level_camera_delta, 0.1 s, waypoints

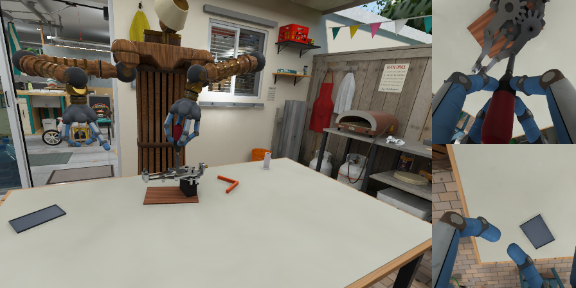R -555 301 888, 0 100 0, -41 0 -91, 22, tips 0 -20 163, 146 0 158, 0 21 163, -146 0 157. L -144 247 877, -23 96 -13, 89 26 38, 32, tips 0 26 177, 24 -1 176, -1 -25 176, -25 1 177. Base. Camera 540, 2 27 96, 100 -7 0

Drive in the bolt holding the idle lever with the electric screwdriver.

R500499501499499499501t500500500i500500501m500499500r499500500 L500505500500500500485t500476485i470501481m501528484r530498482 B500500500
